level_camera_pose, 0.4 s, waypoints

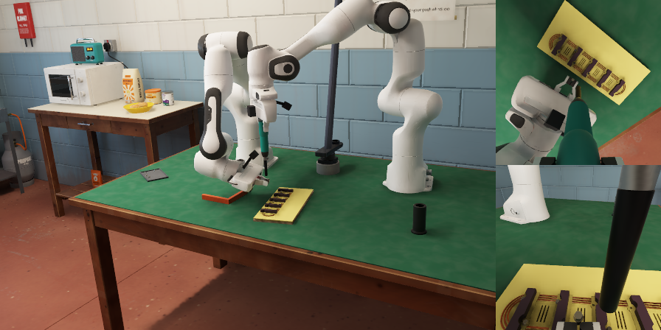R 23 649 1807, 93 27 -27, -28 0 -96, 2. L 28 431 1789, 0 100 0, 27 0 -96, 34. Camera 729, -2 30 95, 100 7 0
R506662702593527473472500404002 L507608697500600500527500404034

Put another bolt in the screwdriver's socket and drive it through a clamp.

R502662698594523475474499403000 L506610698499600500531500405001
